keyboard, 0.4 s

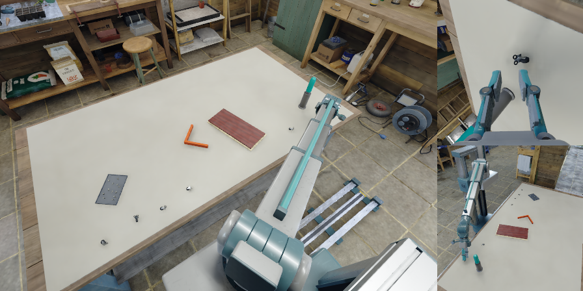R 583 846 877, 27 80 53, -51 59 -63, 28. Base. Camera 902, 0 79 61, 100 0 0

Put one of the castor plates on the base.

> d4 f2 s2 i14 e21 j15
